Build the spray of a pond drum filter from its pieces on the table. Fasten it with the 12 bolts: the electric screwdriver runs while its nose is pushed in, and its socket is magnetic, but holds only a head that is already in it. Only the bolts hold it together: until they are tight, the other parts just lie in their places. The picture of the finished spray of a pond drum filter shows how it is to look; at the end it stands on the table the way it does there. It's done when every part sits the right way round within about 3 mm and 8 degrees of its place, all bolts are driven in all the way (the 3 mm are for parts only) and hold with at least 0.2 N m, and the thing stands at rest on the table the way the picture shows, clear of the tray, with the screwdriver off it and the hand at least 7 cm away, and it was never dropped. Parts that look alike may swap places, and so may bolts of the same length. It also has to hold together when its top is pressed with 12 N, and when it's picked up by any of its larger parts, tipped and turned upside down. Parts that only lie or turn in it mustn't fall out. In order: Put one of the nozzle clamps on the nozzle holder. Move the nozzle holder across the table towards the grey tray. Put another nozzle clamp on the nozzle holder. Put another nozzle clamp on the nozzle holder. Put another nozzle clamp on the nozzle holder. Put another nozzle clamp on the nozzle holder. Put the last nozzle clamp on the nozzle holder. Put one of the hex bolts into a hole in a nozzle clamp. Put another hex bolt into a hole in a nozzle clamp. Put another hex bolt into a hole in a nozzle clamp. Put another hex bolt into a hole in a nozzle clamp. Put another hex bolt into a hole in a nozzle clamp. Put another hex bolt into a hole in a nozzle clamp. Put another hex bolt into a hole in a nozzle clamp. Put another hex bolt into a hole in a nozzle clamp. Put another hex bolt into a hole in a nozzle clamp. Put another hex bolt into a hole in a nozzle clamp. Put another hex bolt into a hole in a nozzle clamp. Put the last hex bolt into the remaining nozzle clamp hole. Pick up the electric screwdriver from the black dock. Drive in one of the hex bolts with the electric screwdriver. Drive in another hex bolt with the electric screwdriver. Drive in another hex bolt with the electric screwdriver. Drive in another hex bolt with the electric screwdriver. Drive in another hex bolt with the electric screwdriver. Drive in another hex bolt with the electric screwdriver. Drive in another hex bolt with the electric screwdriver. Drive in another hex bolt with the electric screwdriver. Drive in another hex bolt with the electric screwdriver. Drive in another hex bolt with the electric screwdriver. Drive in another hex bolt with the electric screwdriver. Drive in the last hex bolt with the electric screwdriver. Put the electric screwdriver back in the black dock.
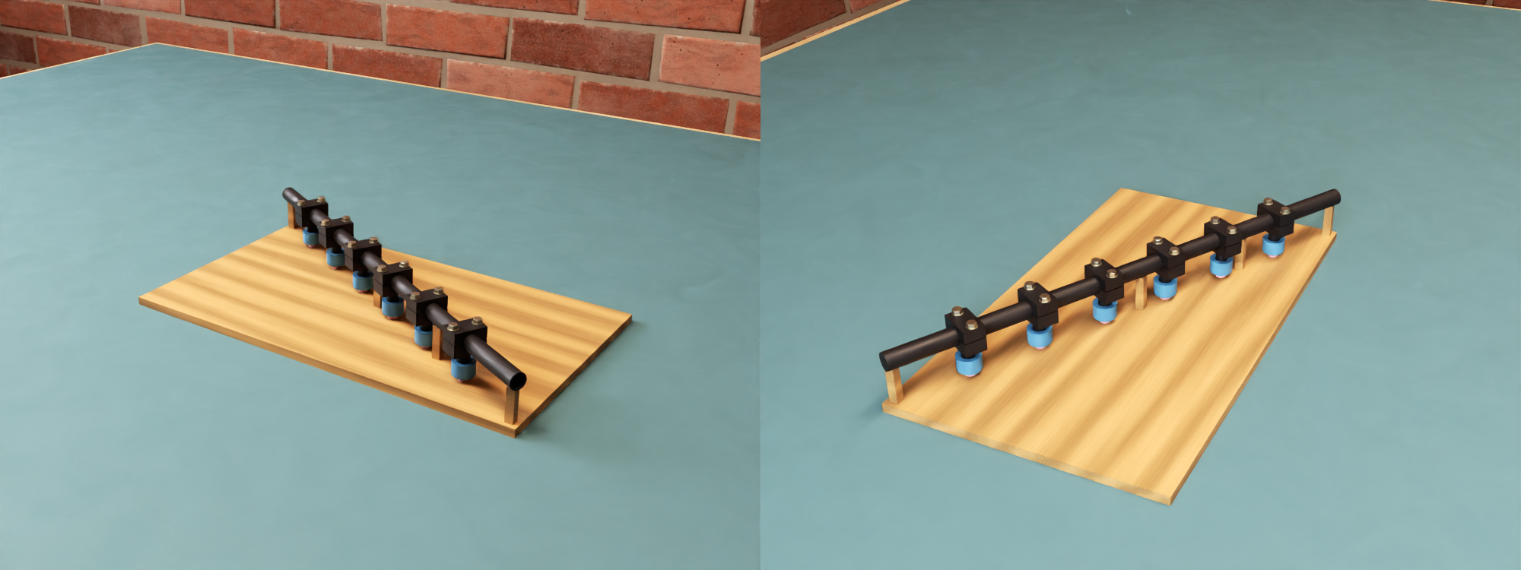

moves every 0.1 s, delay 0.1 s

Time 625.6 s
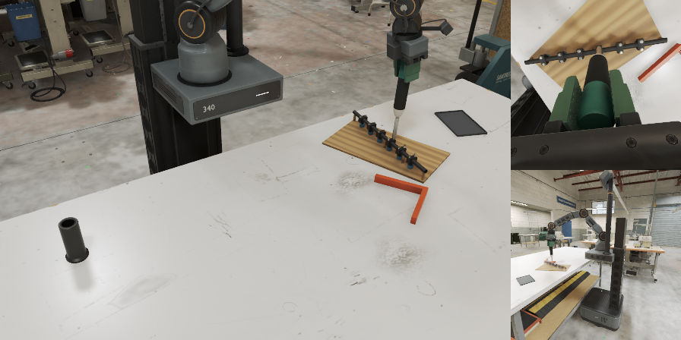C535 R598629544517598507538500407031e516546566

hold
hold
hold
hold
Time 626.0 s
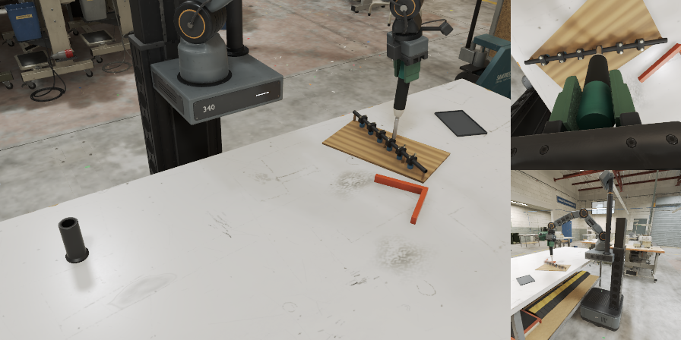C535 R598629544517598507538500407031e516546566

R500505500
hold
hold
hold
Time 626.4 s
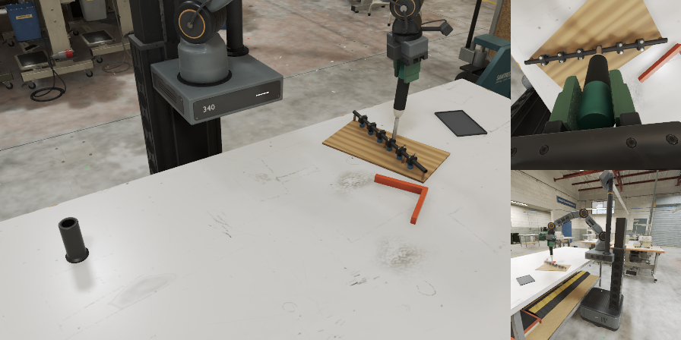C535 R598629544517598507538500407031e516546566

hold
R500505500
hold
hold
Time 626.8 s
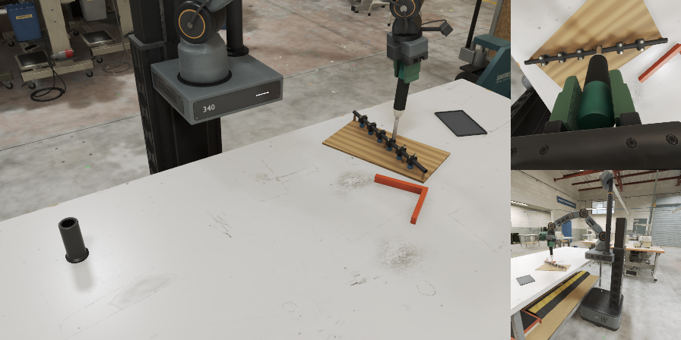C535 R598629544517598507538500407031e516546566

hold
R500505500
hold
hold
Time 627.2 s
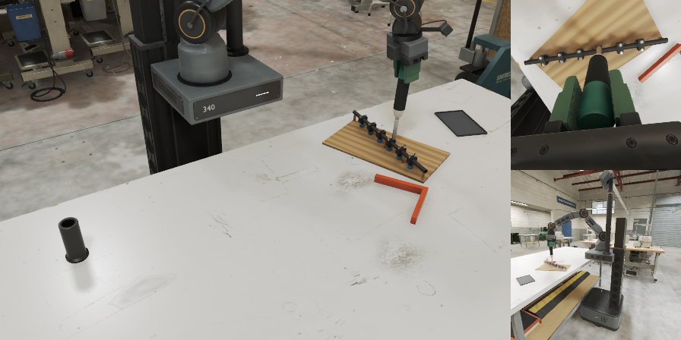C535 R598629544517598507538500407031e516546566

hold
hold
hold
R500505500
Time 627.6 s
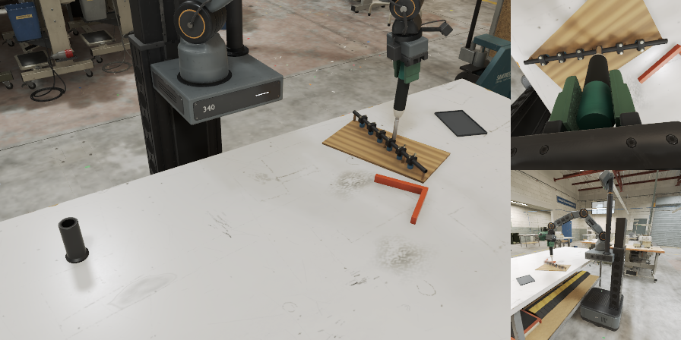C535 R598629545517598507539500408031e516546566

hold
hold
hold
hold
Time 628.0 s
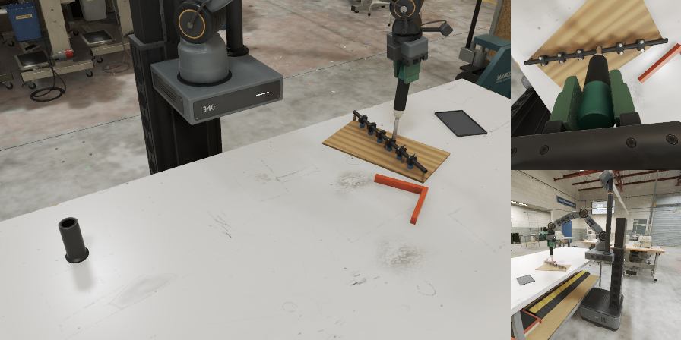C535 R598629545517598507538500407031e516546566

hold
hold
hold
hold
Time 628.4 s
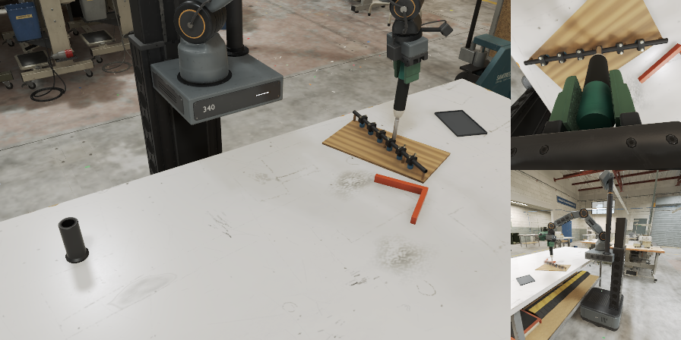C535 R598629545517598507538500407031e516546566

hold
R500504500
R500502500
R499501499
R499501498501500500500
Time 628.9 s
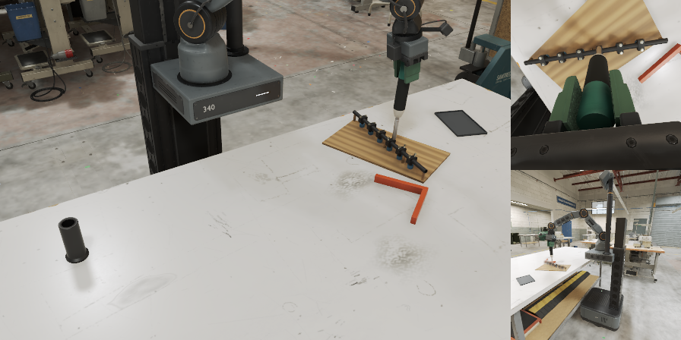C535 R598629545517598507538500407031e516546566

R498501493504500499500
R498502486509500499500
R497503480512500498500
R497505478514500498500
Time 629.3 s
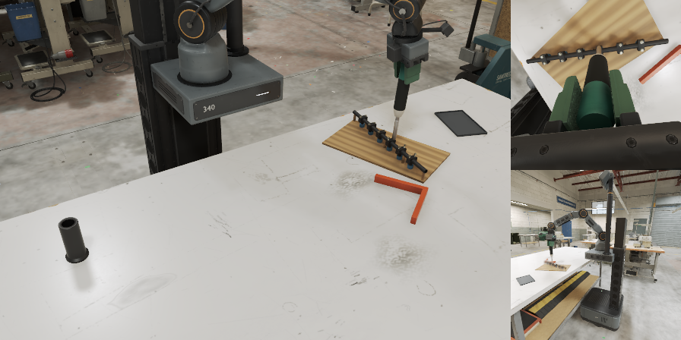C535 R597628541519597514538506408031e516547563

R497506478514501498500
R496508479513501498500
R496507481512500498500
R497506485510500498500
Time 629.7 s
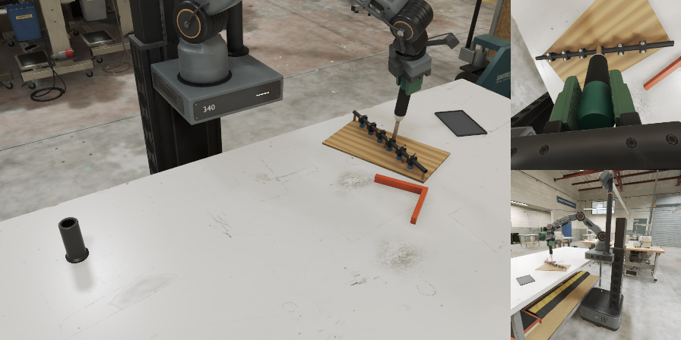C535 R596630531522591535538525411031e517553554

R498503490506500499500
R499498496502500500500
R500493500499500501500
R501490504497500502500
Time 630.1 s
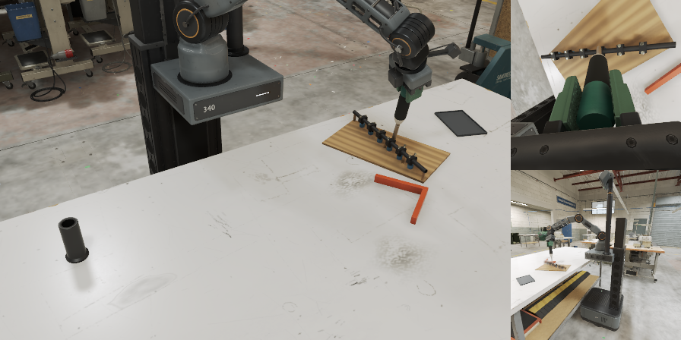C535 R595631527523587544539533414031e518557549

R502489511492501503500
R502488521485501505500
R500487528481500505500
R497490528481499502500
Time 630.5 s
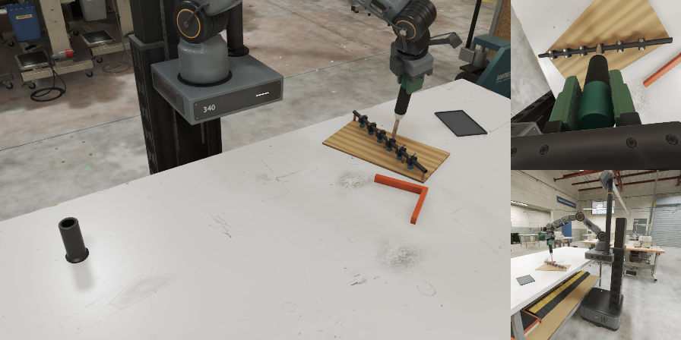C535 R596627532519593532537523410031e517552555

R495493523485499500500
R495495515490500500500
R497496508495500500500
hold
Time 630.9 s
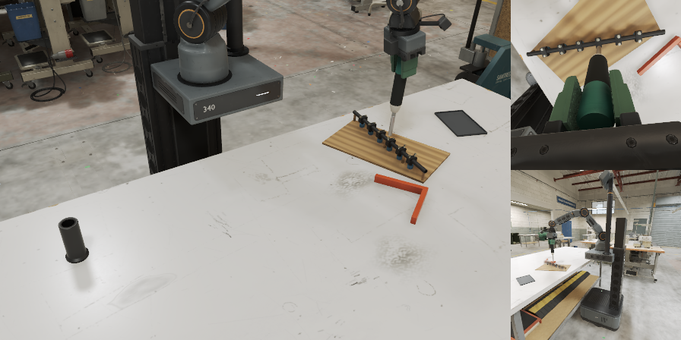C535 R594624542517598509537502407031e512543566

hold
R499499500500500500500
hold
hold
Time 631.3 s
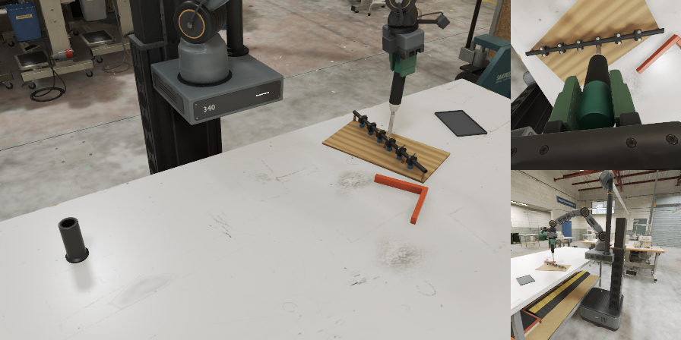C535 R594624542517598507537501407031e512542566

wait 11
R500499500
hold
hold
hold
hold
hold
hold
R500500500
R500501500
R500503500
